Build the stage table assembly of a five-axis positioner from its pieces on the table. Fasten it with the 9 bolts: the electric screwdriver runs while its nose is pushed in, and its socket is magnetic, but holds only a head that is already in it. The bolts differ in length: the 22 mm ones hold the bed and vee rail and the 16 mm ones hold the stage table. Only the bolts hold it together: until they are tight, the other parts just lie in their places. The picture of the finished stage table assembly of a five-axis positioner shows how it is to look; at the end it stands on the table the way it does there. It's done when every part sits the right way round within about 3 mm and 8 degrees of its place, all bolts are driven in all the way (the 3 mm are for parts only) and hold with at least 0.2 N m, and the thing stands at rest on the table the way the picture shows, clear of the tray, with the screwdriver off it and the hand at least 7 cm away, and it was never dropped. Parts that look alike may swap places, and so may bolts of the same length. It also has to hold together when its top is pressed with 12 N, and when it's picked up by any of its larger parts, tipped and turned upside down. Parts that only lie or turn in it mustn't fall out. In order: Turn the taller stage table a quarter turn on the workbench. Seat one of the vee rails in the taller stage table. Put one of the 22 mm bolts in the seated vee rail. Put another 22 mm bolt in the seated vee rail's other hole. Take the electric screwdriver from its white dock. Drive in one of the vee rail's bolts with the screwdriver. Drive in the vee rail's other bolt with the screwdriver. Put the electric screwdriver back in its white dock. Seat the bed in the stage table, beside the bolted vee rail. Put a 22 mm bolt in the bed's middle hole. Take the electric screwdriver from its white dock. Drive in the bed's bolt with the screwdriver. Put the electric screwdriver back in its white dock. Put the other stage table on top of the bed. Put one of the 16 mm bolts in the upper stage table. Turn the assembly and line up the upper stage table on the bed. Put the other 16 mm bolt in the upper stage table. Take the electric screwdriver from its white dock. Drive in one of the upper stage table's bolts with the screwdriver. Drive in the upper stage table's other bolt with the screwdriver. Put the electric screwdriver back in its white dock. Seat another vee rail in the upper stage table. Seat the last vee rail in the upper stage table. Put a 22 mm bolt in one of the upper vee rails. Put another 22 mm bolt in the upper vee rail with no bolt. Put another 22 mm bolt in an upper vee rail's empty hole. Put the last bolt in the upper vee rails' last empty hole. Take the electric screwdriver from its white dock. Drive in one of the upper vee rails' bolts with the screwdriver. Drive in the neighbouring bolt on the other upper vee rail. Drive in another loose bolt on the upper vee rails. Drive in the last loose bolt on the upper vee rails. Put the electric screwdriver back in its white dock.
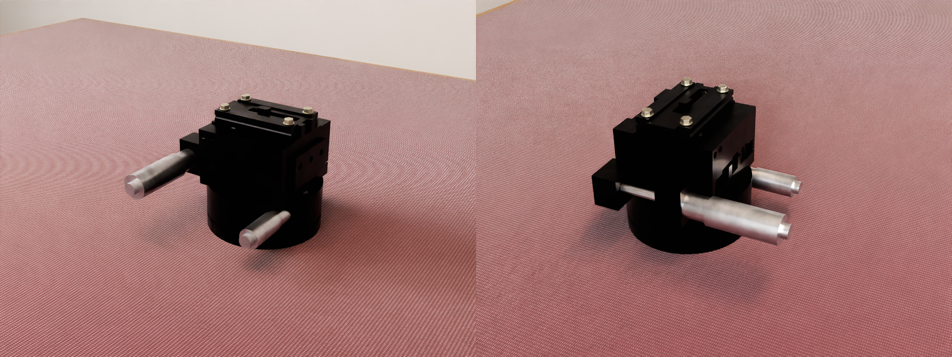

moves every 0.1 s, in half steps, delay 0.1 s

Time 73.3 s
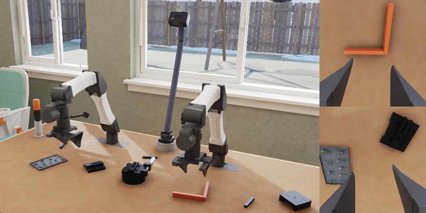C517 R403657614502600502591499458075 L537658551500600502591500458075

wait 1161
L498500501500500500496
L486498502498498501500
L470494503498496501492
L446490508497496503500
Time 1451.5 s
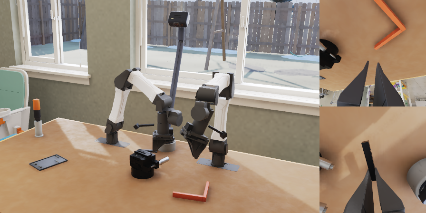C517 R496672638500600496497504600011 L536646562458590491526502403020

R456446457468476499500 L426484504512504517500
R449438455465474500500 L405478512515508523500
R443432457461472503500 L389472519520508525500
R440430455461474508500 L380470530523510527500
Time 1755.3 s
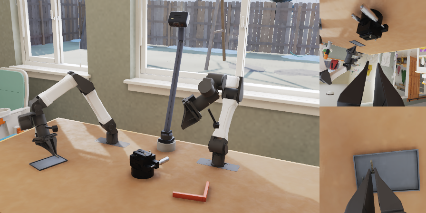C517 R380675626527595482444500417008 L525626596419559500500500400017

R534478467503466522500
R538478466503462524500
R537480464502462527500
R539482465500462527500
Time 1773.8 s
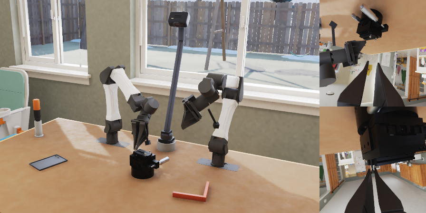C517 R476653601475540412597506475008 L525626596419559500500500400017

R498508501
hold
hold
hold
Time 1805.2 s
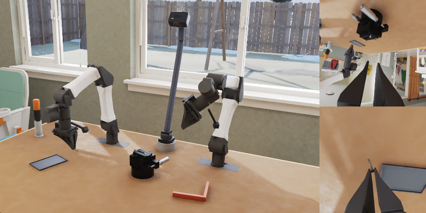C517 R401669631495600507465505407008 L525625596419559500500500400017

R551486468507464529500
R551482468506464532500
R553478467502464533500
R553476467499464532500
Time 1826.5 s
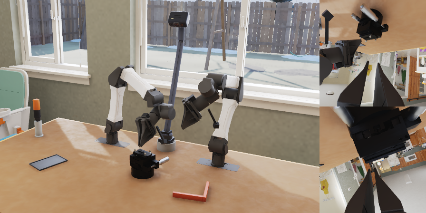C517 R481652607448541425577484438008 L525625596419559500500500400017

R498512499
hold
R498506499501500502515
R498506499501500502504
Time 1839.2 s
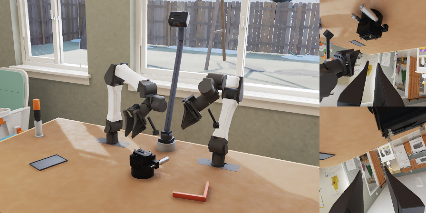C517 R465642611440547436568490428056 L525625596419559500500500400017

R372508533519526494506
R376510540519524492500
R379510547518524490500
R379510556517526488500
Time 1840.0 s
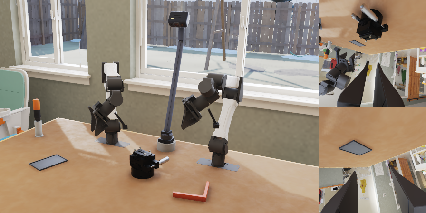C517 R422644626430565469542502409066 L525625596419559500500500400017

R385496562511530482500
R387492568509528481500
R390488571505528484500
R396480578502526485500
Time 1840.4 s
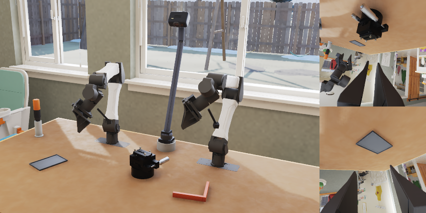C517 R402644636434574487525505403066 L525625596419559500500500400017

R400476585498524488500
R409474593496522493500
R415474597496522495500
R423472599495520497500
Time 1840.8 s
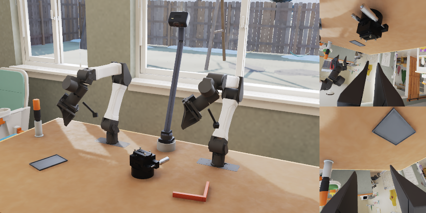C517 R385641651437578496511504401066 L525625596419559500500500400017

R425470598494520502500
R423468597495518504500
R419468592497516505500
R413468591500514506500
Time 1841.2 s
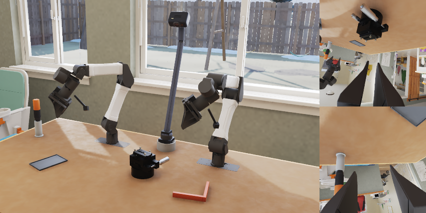C517 R372636668437578502500502400066 L525625596419559500500500400017

R411470592500514508500
R415472599502514508500
R421474604503512510500
R430476605505512509500
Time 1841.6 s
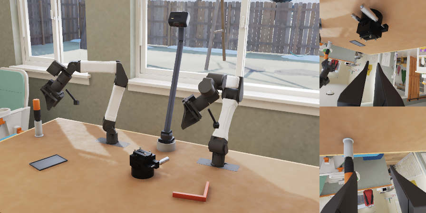C517 R357631684434575507491502400066 L525625596419559500500500400017

R437476603505510509500
R448480595504510507500
R457488584504508507500
R464502565504506505500
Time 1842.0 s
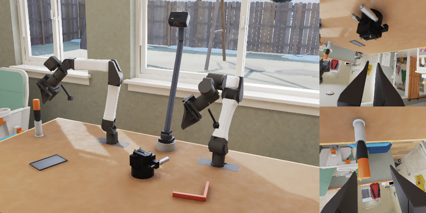C517 R347628701432572513485504401066 L525625596419559500500500400017

R468514545
R471518528
R476518516501502502500
hold
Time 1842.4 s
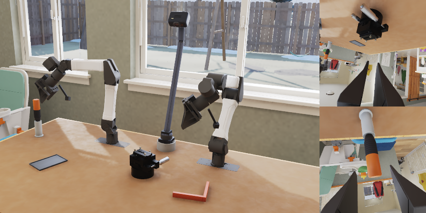C517 R342630708431570516483505402066 L525625596419559500500500400017

hold
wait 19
R495510504
R485518505
R476526505
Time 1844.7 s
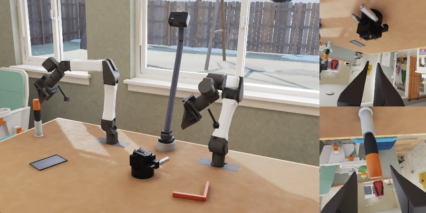C517 R341631709430570516483505402066 L525625596419559500500500400017

R471532507500500500500
R471534509
R469534507
R469536509
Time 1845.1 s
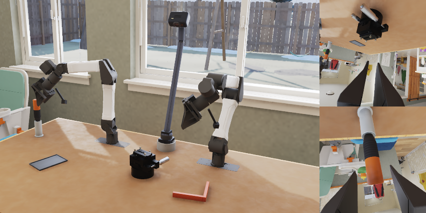C517 R337635709430570516483505402066 L525625596419559500500500400017

R469536509
R471536509
R475532506
R480526504
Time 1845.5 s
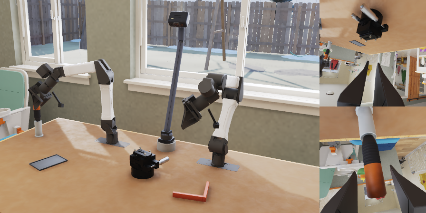C517 R331640711430570516483505402066 L525625596419559500500500400017

R489518503
hold
hold
hold
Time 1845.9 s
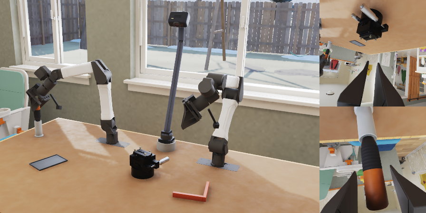C517 R329643711430570516483505402066 L525625596419559500500500400017

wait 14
R499506502500500500460
R499506502500500500460
R498506501499500498460
R501506502499500498464
hold
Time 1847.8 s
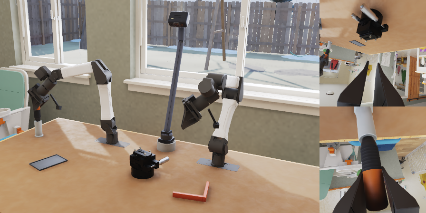C517 R329643711430570516483505402036 L525625596419559500500500400017

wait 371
R499500502500500500500
R497488503501500502500
R494474502502500506500
R492460500502500508500
R489446503503500510500
R485436507502500514500
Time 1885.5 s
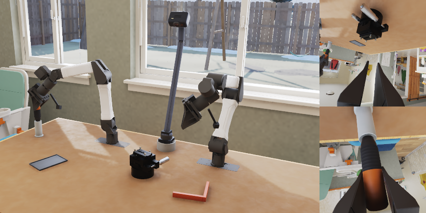C517 R329642710430570515483505402036 L525625596419559500500500400017

R483426505503500518500
R477418501504500520500
R474402504505500522500
R474386504505500524500
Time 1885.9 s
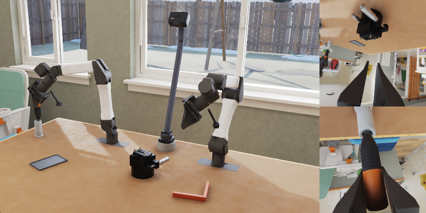C517 R329637710431571515483505402036 L525625596419559500500500400017

R474374504
R478370503
R480370502
R481370500
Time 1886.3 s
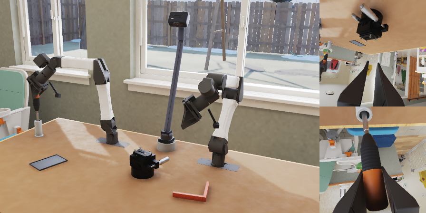C517 R329624710429569516483505402036 L525625596419559500500500400017

R486372494504498520500
R490374480504494520500
R500384458503490518500
R509404426501482518500
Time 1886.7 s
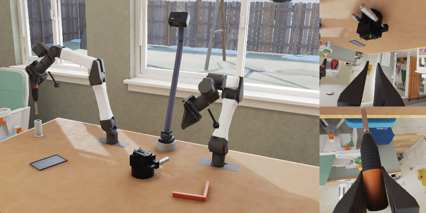C517 R329610708429569515485505401036 L525625596419559500500500400017

R520426400501474518500
R528444385501468516500
R535448383500466519500
R550450382498464520500
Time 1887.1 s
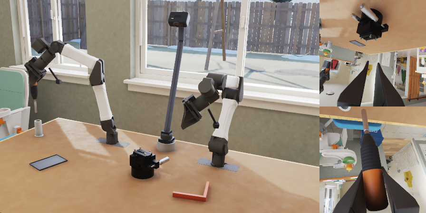C517 R334604692428569504500506400036 L525625596419559500500500400017

R561454385498464520500
R566458388496464520500
R568466387496462520500
R571468389496460520500
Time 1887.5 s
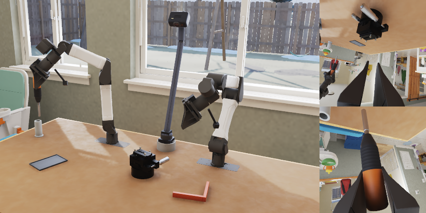C517 R346604672429569488521505402036 L525625596419559500500500400017

R571470389493458519500
R567468385493458519500
R564466382491456517500
R561462379489456518500
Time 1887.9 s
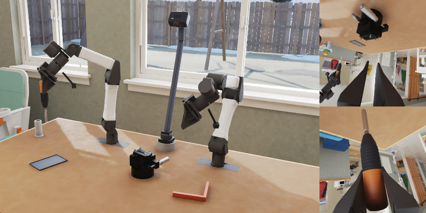C517 R360605654434569471544505410036 L525625596419559500500500400017

R564460380488454516500
R571458382488454516500
R578456386486454515500
R585454395486454515500
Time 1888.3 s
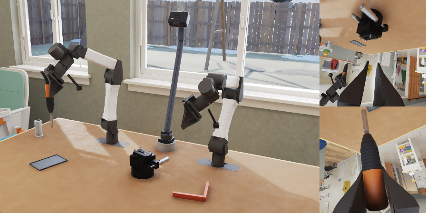C517 R373606635444569454566505425036 L525625596419559500500500400017

R592454403483456513500
R599454407483454513500
R605458414483454512500
R610460421482454510500
